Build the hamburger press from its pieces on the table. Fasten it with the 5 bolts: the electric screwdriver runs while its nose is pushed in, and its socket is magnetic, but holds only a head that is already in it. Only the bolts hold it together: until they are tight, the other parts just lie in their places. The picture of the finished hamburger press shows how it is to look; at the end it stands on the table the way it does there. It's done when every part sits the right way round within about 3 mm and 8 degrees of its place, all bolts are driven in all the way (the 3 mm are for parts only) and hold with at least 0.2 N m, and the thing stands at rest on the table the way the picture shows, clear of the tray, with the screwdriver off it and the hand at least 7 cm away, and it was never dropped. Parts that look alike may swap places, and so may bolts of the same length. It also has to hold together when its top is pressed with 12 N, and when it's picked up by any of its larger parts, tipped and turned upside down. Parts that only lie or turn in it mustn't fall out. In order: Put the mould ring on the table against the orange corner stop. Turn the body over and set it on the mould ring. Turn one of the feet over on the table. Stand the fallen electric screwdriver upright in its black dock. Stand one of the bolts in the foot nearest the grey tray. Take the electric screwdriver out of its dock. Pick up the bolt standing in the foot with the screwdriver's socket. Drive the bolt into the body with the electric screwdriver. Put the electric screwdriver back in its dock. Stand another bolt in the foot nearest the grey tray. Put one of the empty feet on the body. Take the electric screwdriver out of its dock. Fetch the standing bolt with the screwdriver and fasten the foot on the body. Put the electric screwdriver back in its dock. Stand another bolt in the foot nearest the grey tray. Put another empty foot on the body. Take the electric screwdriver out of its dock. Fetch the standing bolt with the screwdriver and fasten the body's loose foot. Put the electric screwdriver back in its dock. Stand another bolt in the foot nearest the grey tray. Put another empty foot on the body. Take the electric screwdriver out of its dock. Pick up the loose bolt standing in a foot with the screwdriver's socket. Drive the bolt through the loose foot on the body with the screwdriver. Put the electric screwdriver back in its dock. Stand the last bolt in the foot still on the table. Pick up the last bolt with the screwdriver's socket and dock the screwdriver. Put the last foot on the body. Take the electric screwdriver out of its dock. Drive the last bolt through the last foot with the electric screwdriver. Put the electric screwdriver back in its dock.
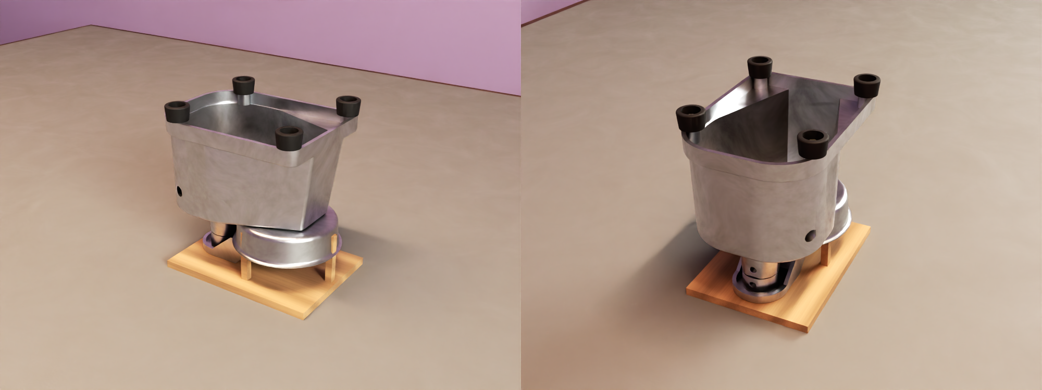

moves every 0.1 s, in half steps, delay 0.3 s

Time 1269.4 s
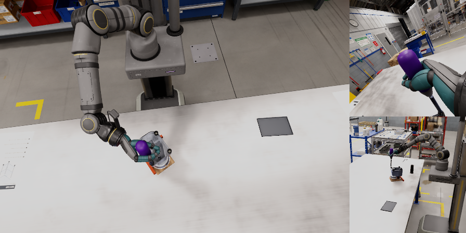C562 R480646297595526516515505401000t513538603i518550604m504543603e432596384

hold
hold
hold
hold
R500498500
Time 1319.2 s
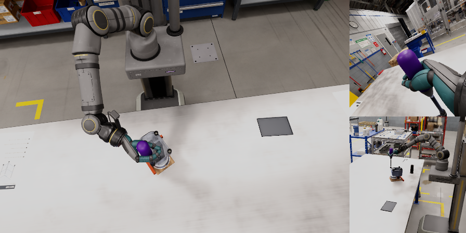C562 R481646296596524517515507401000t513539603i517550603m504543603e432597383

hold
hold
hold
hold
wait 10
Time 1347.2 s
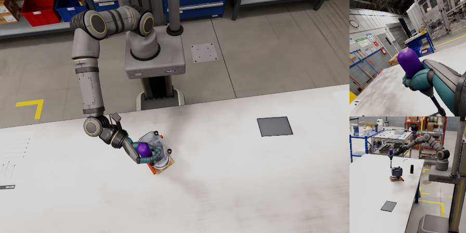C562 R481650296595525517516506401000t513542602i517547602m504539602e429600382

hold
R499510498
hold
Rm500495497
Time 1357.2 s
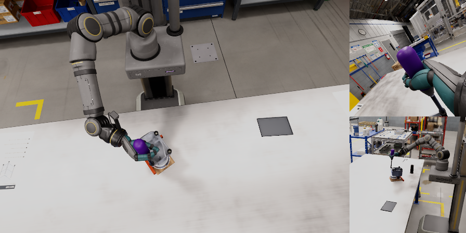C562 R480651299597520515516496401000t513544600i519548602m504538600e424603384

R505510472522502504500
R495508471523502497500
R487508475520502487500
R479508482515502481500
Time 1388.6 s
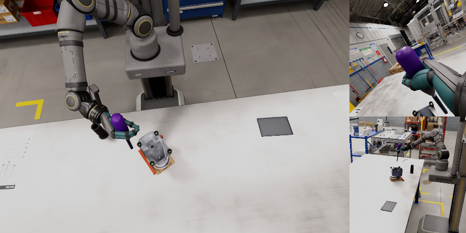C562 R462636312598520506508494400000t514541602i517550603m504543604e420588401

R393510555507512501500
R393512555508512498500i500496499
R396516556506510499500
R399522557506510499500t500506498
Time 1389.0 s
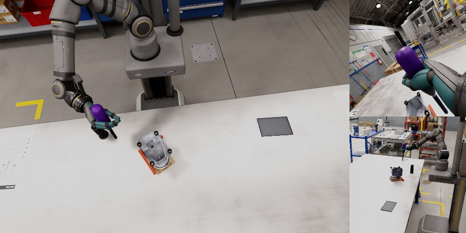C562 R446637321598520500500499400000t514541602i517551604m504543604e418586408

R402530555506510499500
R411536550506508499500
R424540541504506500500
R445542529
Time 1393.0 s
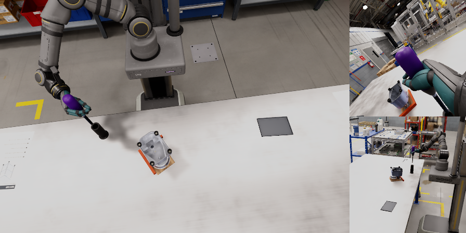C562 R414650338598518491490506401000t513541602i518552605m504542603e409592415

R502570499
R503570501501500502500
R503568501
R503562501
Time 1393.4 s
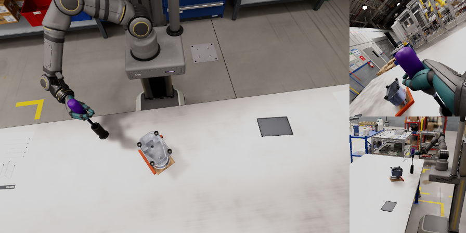C562 R415659338598517491490506401000t513541602i518552605m504542603e406597414

R502556499
R502548499
R502542499
R503536501
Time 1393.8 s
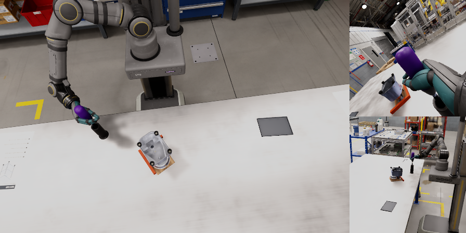C562 R415670338598517491490506401000t513541602i518552605m504542603e402604412

R501530502m500497498
R500522500
R500516500
R500512500m501498499
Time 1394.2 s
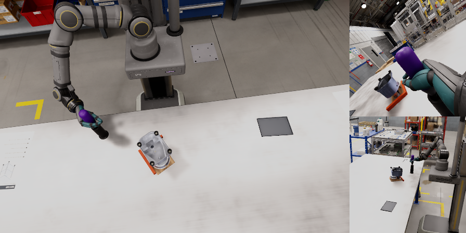C562 R415677338598517491490506401000t513541602i518552605m504542603e400610410

R500508500
R500506500
Rt499507497
R502502499
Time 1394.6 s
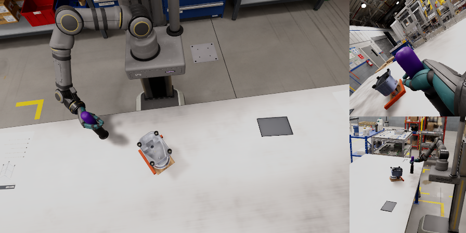C562 R415681339598518491490506401000t513541602i518552605m503542602e400612410

hold
Rt498506498
hold
hold
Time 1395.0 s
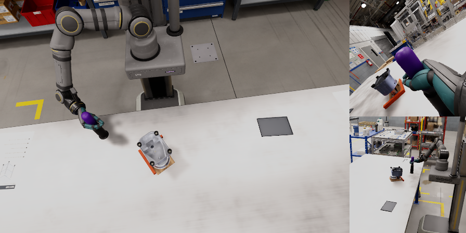C562 R415682339598518491490506401000t513542602i518552605m504542602e399613410

Ri500497499
Rt499505498i500498499m500499499
Rt500502500i500499500m500499500
Rt500499500i500501500m500501500
Rt500498500i500501500m500501500
Rt499498500i500502500m500502500
Rt499498500i500502500m500503500
Rt499491501i500506501m500509501
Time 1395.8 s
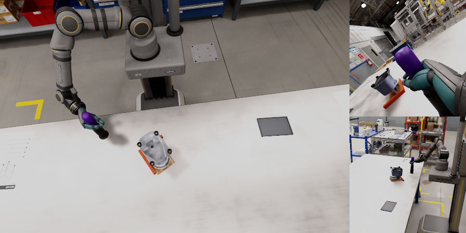C562 R415682338598518491490506401000t514540603i518554604m504542603e399613409

Rt499479502i500513501m500515502
Rt499470501i499521500m500518502
Rt500474501i499522499m500519502
Rt500479500i500518499m499521501
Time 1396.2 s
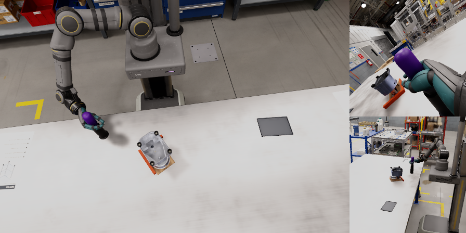C562 R415682339598518491490506401006t513535603i518558605m504548603e399613409

Rt500484500i500511500m499519500
hold
hold
Ri500498500
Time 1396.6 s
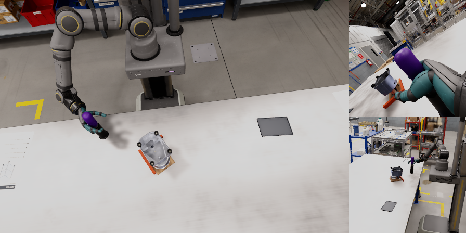C562 R415682339598518491490506401060t513505604i518583605m504572606e399613409

Ri500496500
R499500498i500496500
R488500499
R473498501
R454490504
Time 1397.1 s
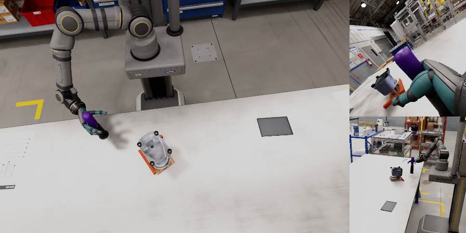C562 R415682339598518491490506401073t512497604i518584605m503581605e399613409

R438480504
R437474505
R441470505
R453472505
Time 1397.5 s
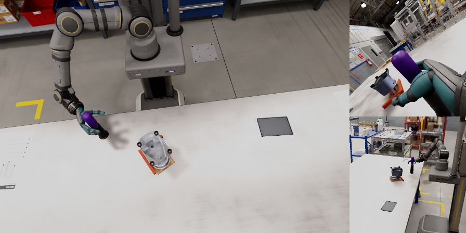C562 R412682339598518491490506401072t512497604i517581605m503581605e399614410

R464474506
R479484502
hold
hold
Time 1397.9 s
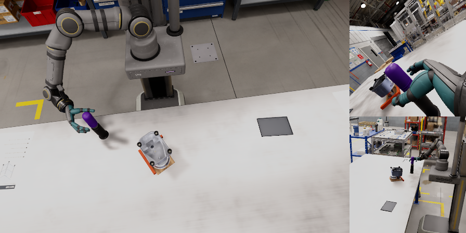C562 R402677340598518491490506401072t512497604i517581605m503581605e399615410

hold
hold
hold
hold
hold
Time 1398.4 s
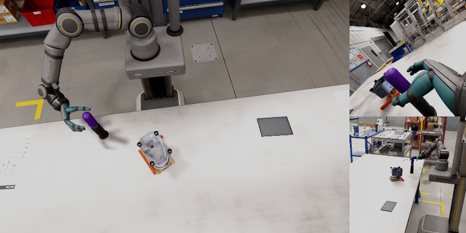C562 R399675340598518491490506401072t512497604i517581605m503581605e398615411

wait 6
R496496500
R482488501
R464480501
R447474503
R446476504
R459482504
hold
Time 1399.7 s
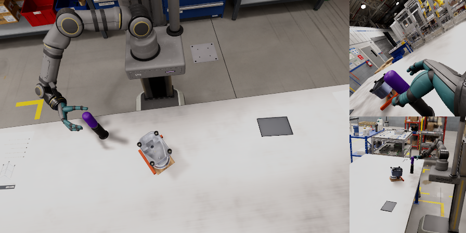C562 R396674340598518491490506401072t512497604i517581605m503581605e398615411

hold
hold
hold
hold
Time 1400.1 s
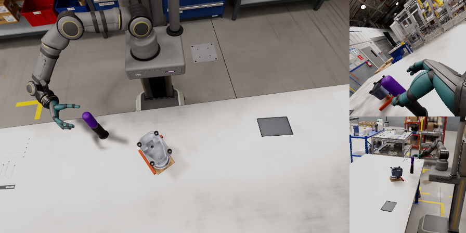C562 R390671341598518491490506401072t512497604i517581605m503581605e398618411

hold
hold
hold
hold
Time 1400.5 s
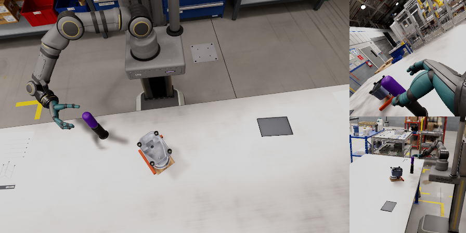C562 R390671341598518491490506401072t512497604i517581605m503581605e398618411

hold
hold
hold
hold
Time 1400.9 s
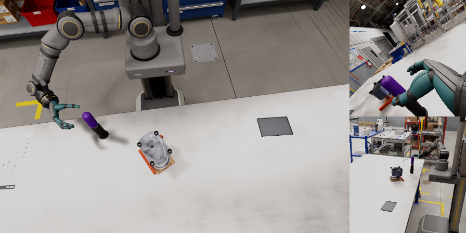C562 R390671341598518491490506401072t512497604i517581605m503581605e398618411

done
